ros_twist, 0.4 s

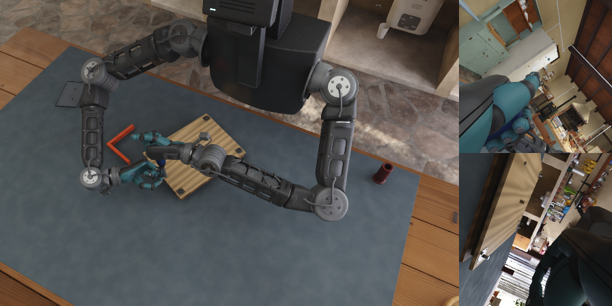R 397 -176 123, 0 98 -21, -100 0 3, 0, tips 18 39 106, 19 51 108, 6 44 67, -10 42 60. L 348 -223 345, -47 -88 6, -88 47 -5, 0, tips 55 -100 78, 22 -33 65, 5 -33 69, -11 -30 65. Base. Camera 804 271 1172, -49 -24 -84, -43 90 0

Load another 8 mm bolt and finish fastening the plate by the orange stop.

right_twist: {linear: {x: -0.008, y: 0.011, z: 0.009}, angular: {x: 0.00, y: 0.00, z: 0.00}}
right_gripper: {position: 0.000}
right_thumb: {thumb_x: 0.000, thumb_y: 0.000, thumb_z: 0.000}
right_index: {index_x: 0.000, index_y: 0.000, index_z: 0.000}
right_middle: {middle_x: 0.000, middle_y: 0.000, middle_z: 0.000}
right_ring: {ring_x: 0.000, ring_y: 0.000, ring_z: 0.000}
left_twist: {linear: {x: 0.000, y: 0.000, z: 0.000}, angular: {x: 0.00, y: 0.00, z: 0.00}}
left_gripper: {position: 0.000}
left_thumb: {thumb_x: 0.000, thumb_y: 0.000, thumb_z: 0.000}
left_index: {index_x: 0.000, index_y: 0.000, index_z: 0.000}
left_middle: {middle_x: 0.000, middle_y: 0.000, middle_z: 0.000}
left_ring: {ring_x: 0.000, ring_y: 0.000, ring_z: 0.000}
cmd_vel: {linear: {x: 0.000, y: 0.000}, angular: {z: 0.000}}
